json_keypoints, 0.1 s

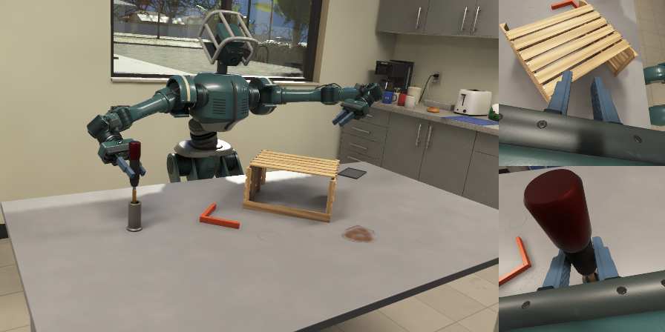R 598 -594 182, 83 27 -48, 31 -95 0, 29. L 559 235 297, -2 -82 -58, -100 3 0, 26. Base. Camera 1807 -1019 589, -79 54 -28, 54 84 8
{"right": {"points": [497.9, -626.8, 240.0, 590.1, -570.6, 182.1, 605.4, -617.1, 182.0]}, "left": {"points": [561.6, 332.9, 366.4, 535.5, 235.6, 297.3, 581.8, 234.1, 297.5]}, "base": [0.0, 0.0, 0.000]}

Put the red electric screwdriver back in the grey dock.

{"right": {"points": [498.8, -626.8, 220.4, 595.6, -584.8, 162.4, 601.8, -603.9, 162.3]}, "left": {"points": [561.3, 333.3, 366.2, 535.3, 235.8, 297.2, 581.5, 234.2, 297.6]}, "base": [0.0, 0.3, 0.000]}
